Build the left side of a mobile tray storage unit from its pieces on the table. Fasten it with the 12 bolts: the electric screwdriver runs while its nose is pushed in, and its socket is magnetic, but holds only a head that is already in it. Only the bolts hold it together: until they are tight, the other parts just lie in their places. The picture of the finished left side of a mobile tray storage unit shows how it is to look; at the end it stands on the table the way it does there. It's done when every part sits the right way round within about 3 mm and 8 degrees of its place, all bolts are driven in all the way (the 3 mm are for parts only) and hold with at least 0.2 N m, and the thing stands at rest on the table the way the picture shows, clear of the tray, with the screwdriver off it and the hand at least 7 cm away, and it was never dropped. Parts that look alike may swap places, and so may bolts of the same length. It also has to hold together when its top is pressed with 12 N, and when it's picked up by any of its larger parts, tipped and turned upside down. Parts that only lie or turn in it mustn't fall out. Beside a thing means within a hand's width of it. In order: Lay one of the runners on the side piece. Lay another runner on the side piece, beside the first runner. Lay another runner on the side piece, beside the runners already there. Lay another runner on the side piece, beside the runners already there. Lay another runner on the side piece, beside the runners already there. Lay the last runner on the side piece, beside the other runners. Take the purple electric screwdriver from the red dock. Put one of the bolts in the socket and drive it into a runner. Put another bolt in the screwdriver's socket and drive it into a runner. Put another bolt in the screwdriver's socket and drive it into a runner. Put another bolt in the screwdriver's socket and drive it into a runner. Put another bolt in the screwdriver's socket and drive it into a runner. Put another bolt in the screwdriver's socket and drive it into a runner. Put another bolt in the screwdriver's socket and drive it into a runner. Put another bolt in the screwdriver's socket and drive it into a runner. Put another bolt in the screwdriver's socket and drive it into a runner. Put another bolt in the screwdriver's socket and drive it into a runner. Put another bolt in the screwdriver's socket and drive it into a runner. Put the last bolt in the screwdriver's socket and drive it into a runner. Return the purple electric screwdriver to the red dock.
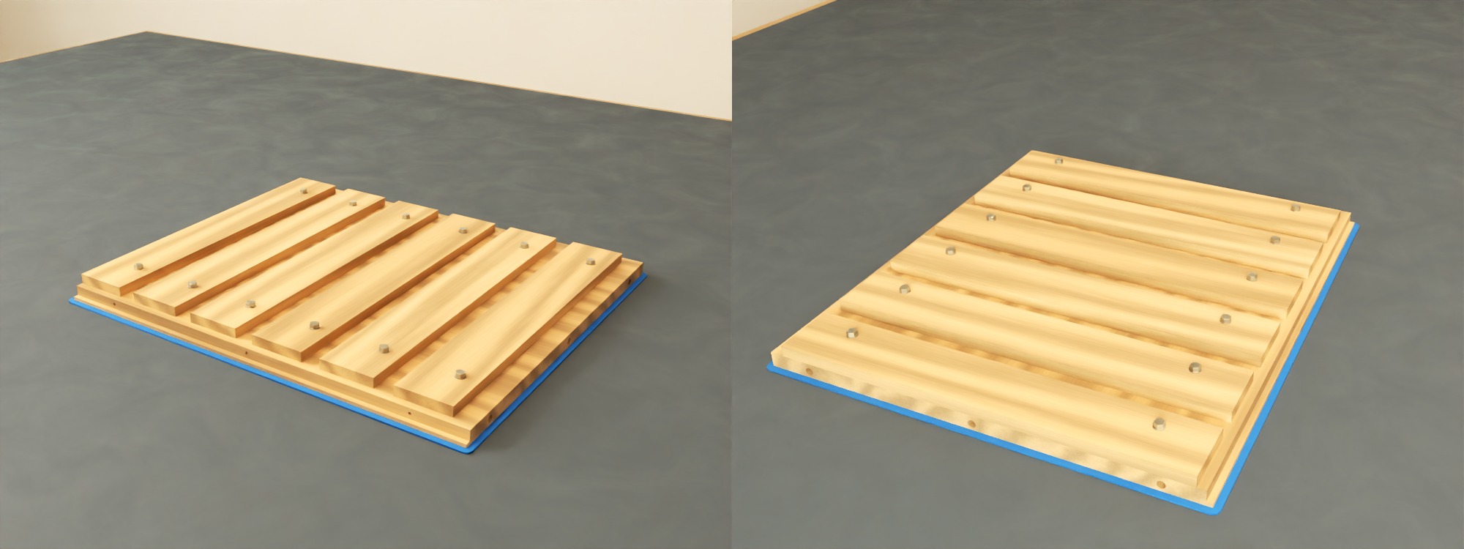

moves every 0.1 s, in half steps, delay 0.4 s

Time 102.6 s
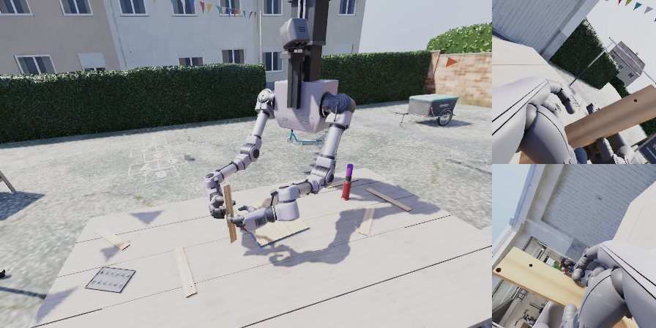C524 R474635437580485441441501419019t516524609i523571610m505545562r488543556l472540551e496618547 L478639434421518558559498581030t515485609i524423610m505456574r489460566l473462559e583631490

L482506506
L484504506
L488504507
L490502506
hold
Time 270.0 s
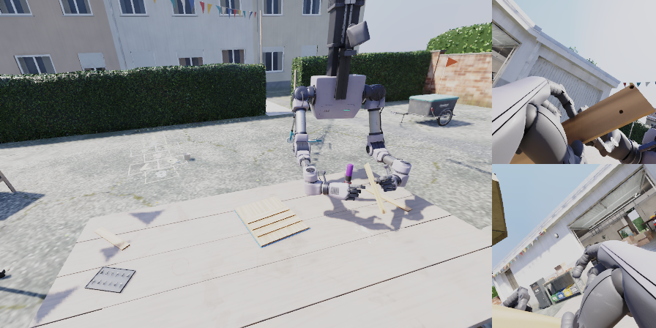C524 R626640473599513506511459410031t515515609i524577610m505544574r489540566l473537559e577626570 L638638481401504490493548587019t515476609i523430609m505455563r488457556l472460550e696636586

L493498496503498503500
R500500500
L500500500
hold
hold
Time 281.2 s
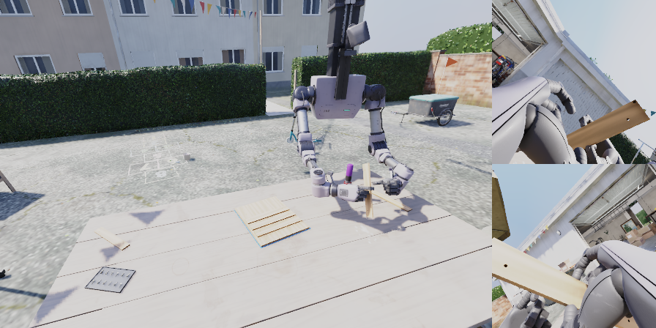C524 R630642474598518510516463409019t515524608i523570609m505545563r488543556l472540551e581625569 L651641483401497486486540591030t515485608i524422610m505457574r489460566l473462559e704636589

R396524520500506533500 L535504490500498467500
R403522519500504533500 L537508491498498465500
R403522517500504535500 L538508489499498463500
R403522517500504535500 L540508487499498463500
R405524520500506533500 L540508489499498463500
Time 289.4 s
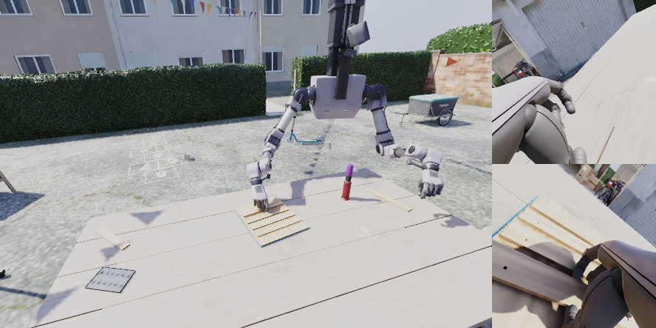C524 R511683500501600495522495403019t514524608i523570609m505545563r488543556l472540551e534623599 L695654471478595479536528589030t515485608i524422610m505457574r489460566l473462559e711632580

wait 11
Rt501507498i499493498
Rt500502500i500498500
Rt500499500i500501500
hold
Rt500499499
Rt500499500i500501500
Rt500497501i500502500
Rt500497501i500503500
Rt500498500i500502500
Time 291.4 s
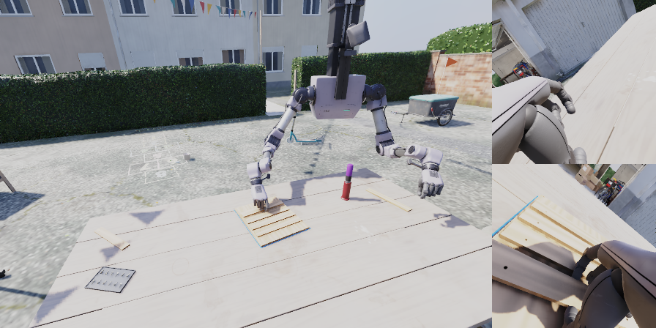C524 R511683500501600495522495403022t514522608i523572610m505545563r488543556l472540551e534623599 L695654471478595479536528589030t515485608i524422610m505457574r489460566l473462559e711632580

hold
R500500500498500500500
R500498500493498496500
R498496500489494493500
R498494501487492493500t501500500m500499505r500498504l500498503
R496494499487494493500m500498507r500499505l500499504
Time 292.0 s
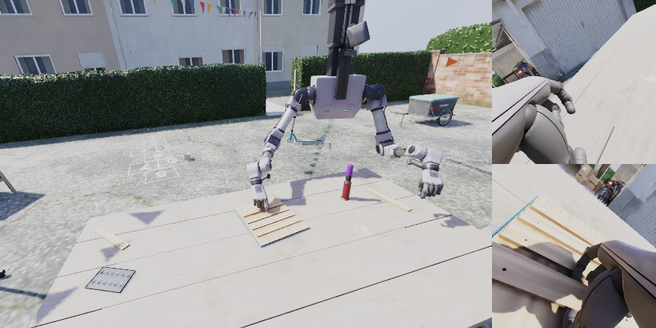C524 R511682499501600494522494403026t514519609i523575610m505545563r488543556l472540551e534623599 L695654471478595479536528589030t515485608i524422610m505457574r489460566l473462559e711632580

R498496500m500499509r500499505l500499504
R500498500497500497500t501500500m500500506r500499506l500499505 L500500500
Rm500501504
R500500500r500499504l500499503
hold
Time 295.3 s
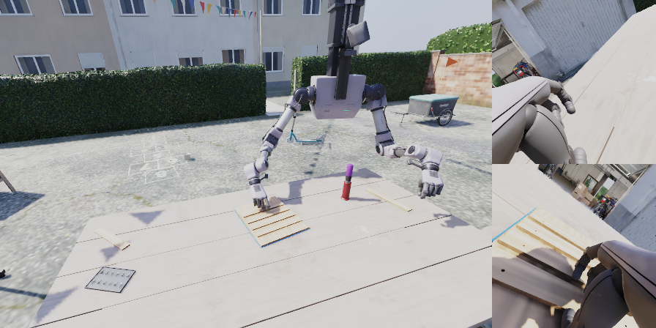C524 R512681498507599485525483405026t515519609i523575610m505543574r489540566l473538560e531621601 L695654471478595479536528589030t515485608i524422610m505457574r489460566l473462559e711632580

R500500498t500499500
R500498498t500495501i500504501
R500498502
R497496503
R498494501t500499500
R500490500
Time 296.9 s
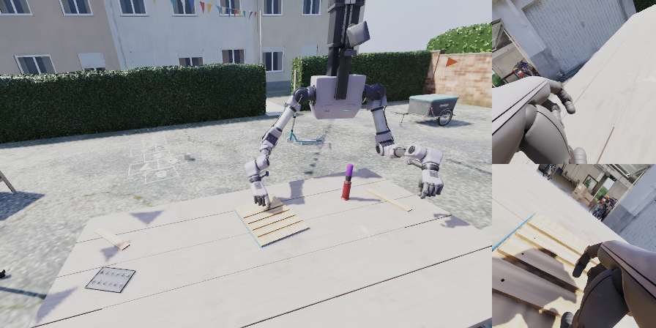C524 R513677499507599485525483405031t515515610i524579611m505543574r489540566l473538560e530621604 L695654471478595479536528589030t515485608i524422610m505457574r489460566l473462559e711632580

R505492503
R506492501
R508490502
R507490504
R507490506
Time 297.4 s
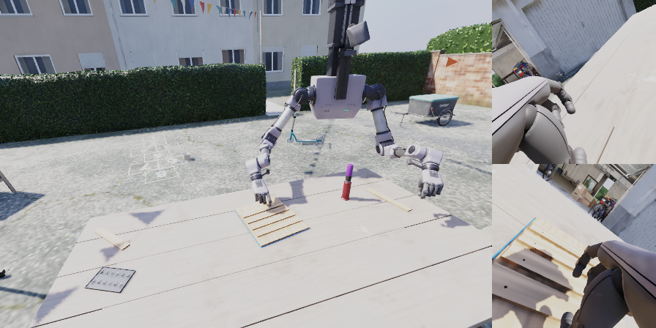C524 R514674499507599485525483405031t515515610i524579611m505543574r489540566l473538560e529621605 L695654471478595479536528589030t515485608i524422610m505457574r489460566l473462559e711632580

R505492505
R505490503
R505490503
R507490504
R507492504
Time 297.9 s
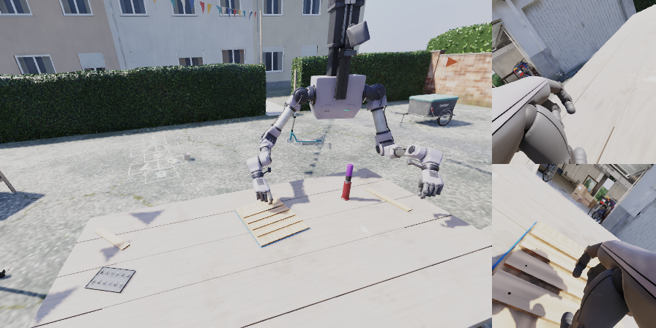C524 R516672500507599485525483405031t515515610i524579611m505543574r489540566l473538560e528620608 L695654471478595479536528589030t515485608i524422610m505457574r489460566l473462559e711632580

R507492504
R507490504
R505490503
R503494503
R502496500
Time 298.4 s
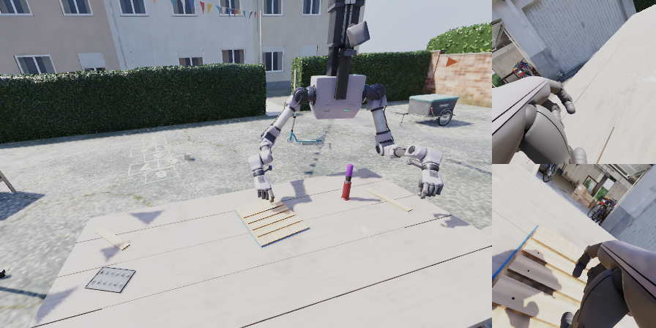C524 R518669501507599485525483405031t515515610i524579611m505543574r489540566l473538560e528620609 L695654471478595479536528589030t515485608i524422610m505457574r489460566l473462559e711632580

hold
hold
hold
hold
hold
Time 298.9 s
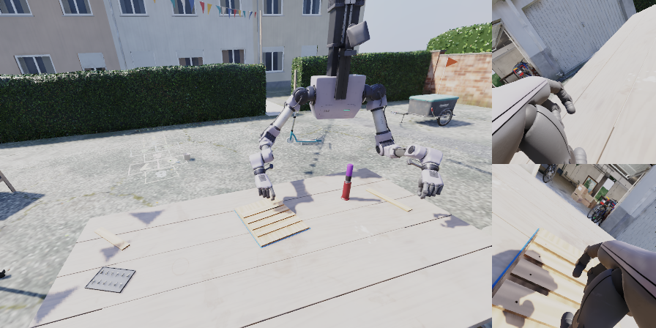C524 R519668502507599485525483405031t515515610i524579611m505543574r489540566l473538560e527620610 L695654471478595479536528589030t515485608i524422610m505457574r489460566l473462559e711632580

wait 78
L500502508500502498500
L499504520501506496500
L499510539503512495500
L498516557504518493500
L500522576507522489500
L502528593507528487500
L502532599510530486500
L502532601510530486500
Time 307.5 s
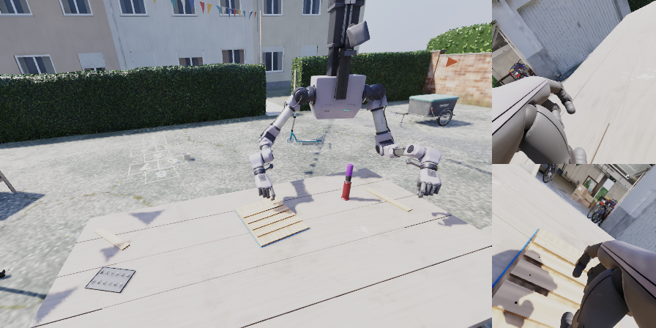C524 R519668502507599485525483405031t515515610i524579611m505543574r489540566l473538560e527620610 L694656478480596482544525586030t515485608i524422610m505457574r489460566l473462559e713633585

L502532603510532486500
L500532601510532486500
L500528595510530486500
L496524583507524487500
L496520567506520491500
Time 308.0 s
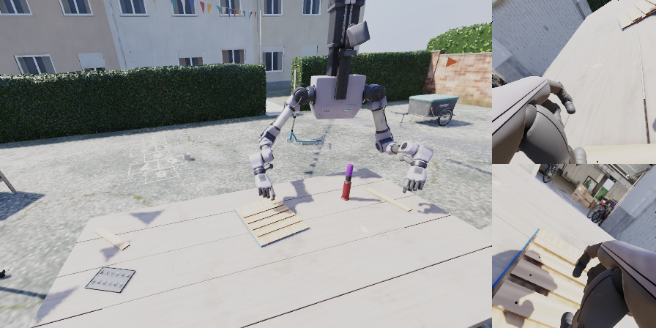C524 R519668502507599485525483405031t515515610i524579611m505543574r489540566l473538560e527620610 L696664504490599493567512573030t515485608i524422610m505457574r489460566l473462559e722633603

L498516549505514495500
L502508527503508497500
hold
hold
hold
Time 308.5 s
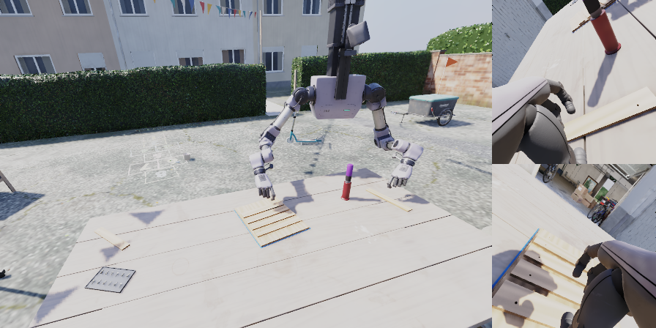C524 R519668502507599485525483405031t515515610i524579611m505543574r489540566l473538560e527620610 L696670524499600499581501559030t515485608i524422610m505457574r489460566l473462559e725631615

hold
hold
hold
hold
hold
hold
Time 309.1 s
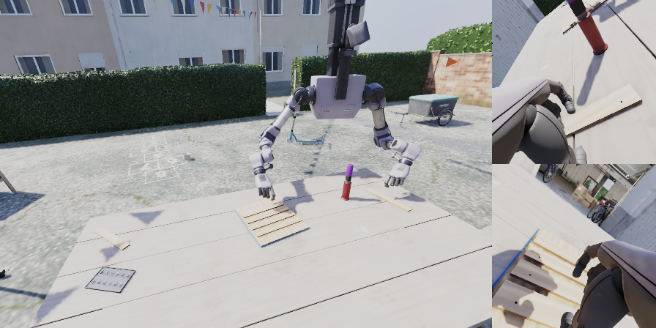C524 R519668502507599485525483405031t515515610i524579611m505543574r489540566l473538560e527620610 L696670525500600500582500557030t515485608i524422610m505457574r489460566l473462559e726631616

L500502500
L495508495
L487514486
L477522476
L471530468
L467538465
L469540468
L477536478
L485528486500500500500
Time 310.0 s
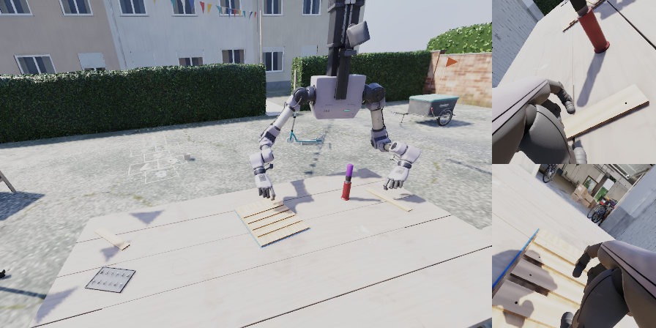C524 R519668502507599485525483405031t515515610i524579611m505543574r489540566l473538560e527620610 L692675521500600500582500558030t515485608i524422610m505457574r489460566l473462559e716635612

L493520494
L500512498
hold
hold
hold
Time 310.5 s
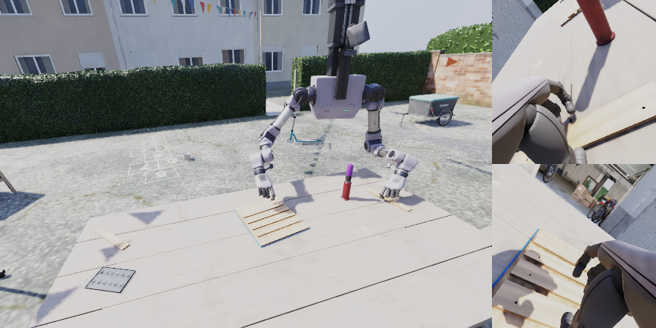C524 R519668502507599485525483405031t515515610i524579611m505543574r489540566l473538560e527620610 L687683515500600500582500557030t515485608i524422610m505457574r489460566l473462559e705637607

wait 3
L500504502
L500506502
L500508502
L500506500
L500506500
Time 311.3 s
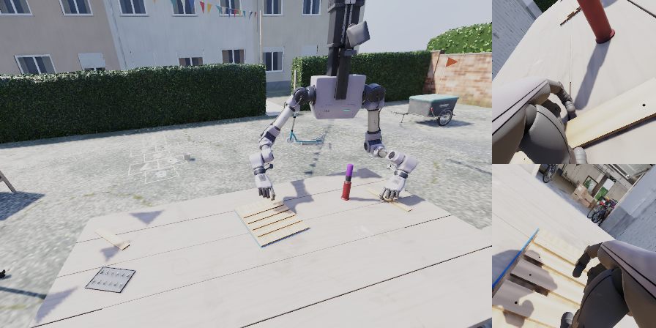C524 R519668502507599485525483405031t515515610i524579611m505543574r489540566l473538560e527620610 L687684515500600500582500558030t515485608i524422610m505457574r489460566l473462559e706637607

L500506500
L500508500
L500500500
hold
hold
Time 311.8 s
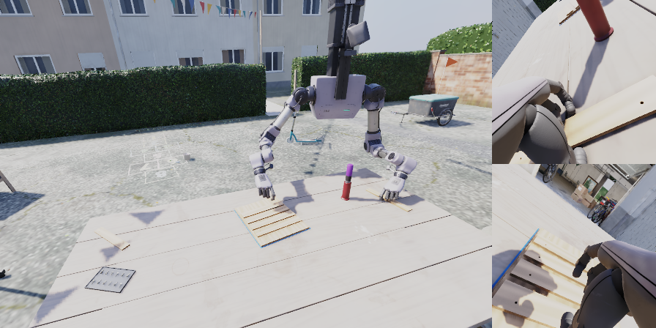C524 R519668502507599485525483405031t515515610i524579611m505543574r489540566l473538560e527620610 L687686515500600500582500557030t515485608i524423609m505457574r489460566l473462559e705637607

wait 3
Lt500498500i500501500
Li500502500
L502502500t501493499i500507498m500500498r500500498l500500499
Lt501487498i499512496m500500497r500500497l500500497
Lt501485497i499513496m500500497r500500497
Lt501487497i499512496m500500497r500500497
L498500500t501486497i499513496m500500497r500500497l500500498
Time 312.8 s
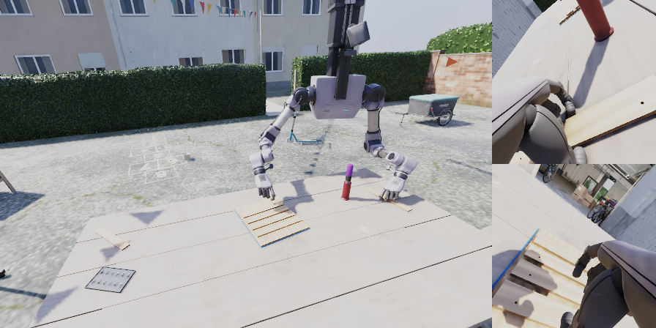C524 R519668502507599485525483405031t515515610i524579611m505543574r489540566l473538560e527620610 L687686515500600500582500557026t515482608i523425609m505457574r489460566l473462559e705637607

Lt501485496i499514495m500500497r500500497l500500498
Lt502484495i499515495m500500497r500500497l500500498
L498498500i499515494m500500497r500499497l500499498
L498494500m500500497l500499498
L500486500m500500497r500499498l500499498
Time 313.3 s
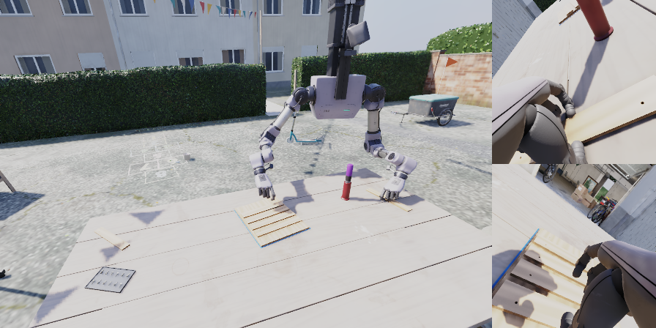C524 R519668502507599485525483405031t515515610i524579611m505543574r489540566l473538560e527620610 L687685516500600500582500558019t516477608i523430608m505456569r489460561l473462555e705637607

L500476500r500499498l500499498
L500466500m500499498
L500460500r500499499l500499499
L500456500m500499499
L500454500
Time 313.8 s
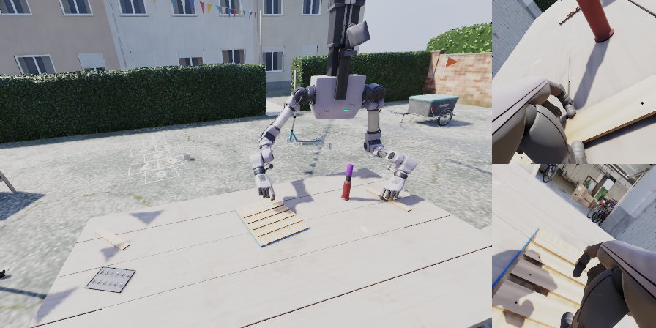C524 R519668502507599485525483405031t515515610i524579611m505543574r489540566l473538560e527620610 L687683516500600500582500557018t515476609i523430609m505456564r488458557l473461552e706637607

L500456500
L500462500
L500478498
L500492498
hold
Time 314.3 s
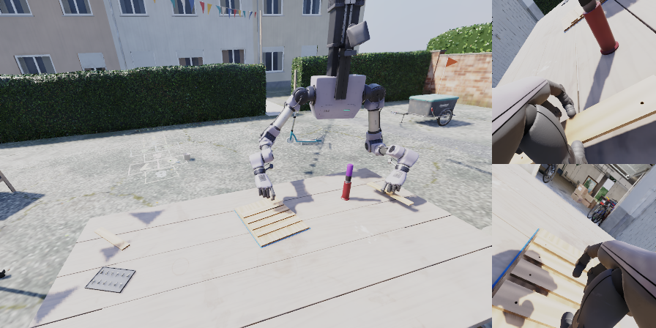C524 R519668502507599485525483405031t515515610i524579611m505543574r489540566l473538560e527620610 L687672516500600500582500557019t515476609i523430609m505455563r488457556l472460551e708637607

hold
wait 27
R502498499 L502500499500496500500
R507496496 L507498498500488500500
R512496493 L515498496500476498500
R514496493499500498500 L522496493500462498500
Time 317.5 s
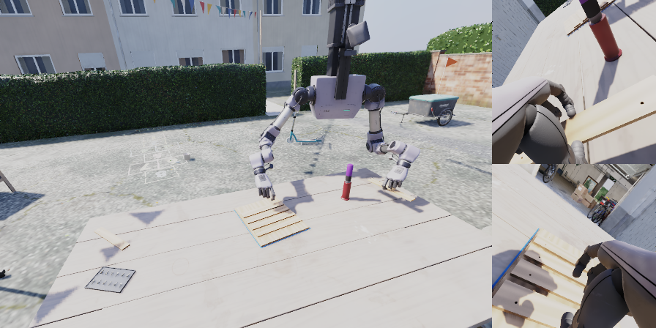C524 R519668502507599485525483405031t515515610i524579611m505543574r489540566l473538560e527620610 L687669516500600500582500558019t515476609i523430609m505455563r488457556l472460551e709637606

R520492493 L530494489500450500500
R526490488499500498500 L534494488500440500500
R533488483499500498500 L540494487500434498500
R533488483499500498500 L540494487499434498500
R535488482497500497500 L540494487499434498500
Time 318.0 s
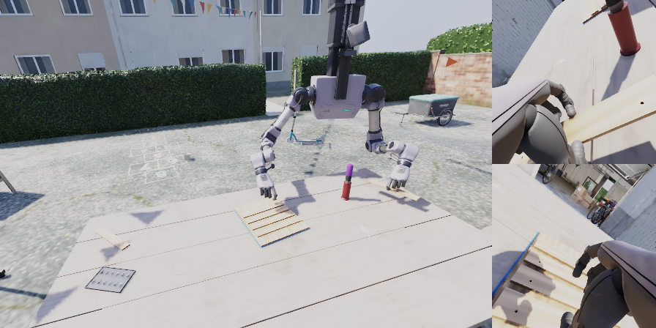C524 R522666500508598484525482405031t515515610i524579611m505543574r489540566l473538560e529621609 L691668514500600500564500577019t515476609i523430609m505455563r488457556l472460551e708637609

R543486477497500495500 L538494487500432498500
R545486474497500495500 L537494484500434498500
R548484473 L537496482500432498500
R545484474497500497500 L537496484500432498500
R547484476497500495500 L538496487500430498500
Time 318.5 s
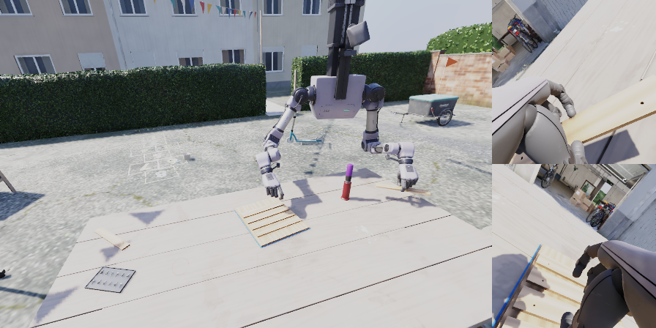C524 R533663495511598482524479405031t515515610i524579611m505543574r489540566l473538560e535625606 L702666510500600501504499600019t515476609i523430609m505455563r488457556l472460551e702638612

R545484476497500495500 L538496487501432496500
R547484476497500495500 L539496485501432496500
R545486478 L539494483500432498500
R538486480499500498500 L541492483500432498500
R533488481499500496500 L541492485500432498500
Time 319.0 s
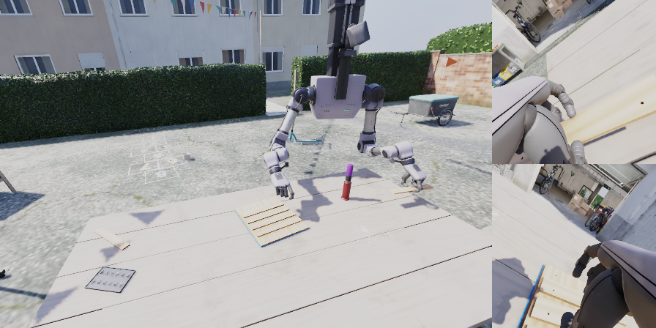C524 R544659488515597479523476406031t515515610i524579611m505543574r489540566l473538560e545629599 L712665506500600501446499584019t515476609i523430609m505455563r488457556l472460551e693638606

R531488483497500495500 L539492485500432498500
R529490484 L537494484502432499500
R521494489 L539494483502432499500
R515496491 L539494485500436498500
R512496493 L531494489500446498500
